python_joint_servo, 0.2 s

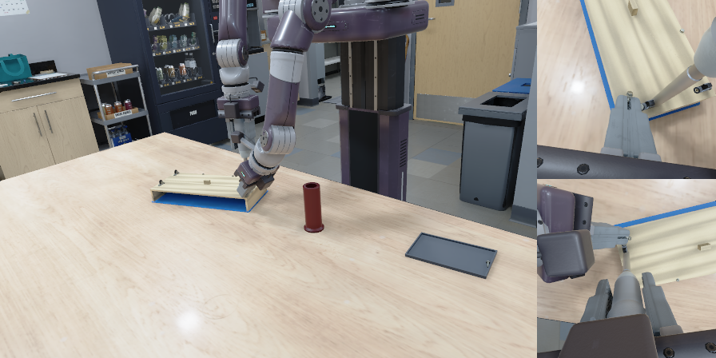R joints -28 52 37 71 -1 19 6, 429 4 172, 2 0 -100, 39 -92 0, 36. L joints -2 92 19 53 75 44 23, 462 25 59, 0 -68 -74, -100 0 0, 2. Torso joints 907. Base. Camera 1031 804 487, -59 -70 -39, -73 67 -10
right.servo_j([-0.486, 0.903, 0.639, 1.246, -0.015, 0.330, 0.098])
right.gripper.move(0.036)
left.servo_j([-0.032, 1.607, 0.329, 0.931, 1.312, 0.775, 0.396])
left.gripper.move(0.002)
torso.move(0.907)
base.move(0.000, 0.000, 0.000)

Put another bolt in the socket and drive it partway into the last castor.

right.servo_j([-0.485, 0.869, 0.644, 1.270, -0.013, 0.332, 0.095])
right.gripper.move(0.000)
left.servo_j([-0.033, 1.611, 0.328, 0.927, 1.314, 0.771, 0.396])
left.gripper.move(0.000)
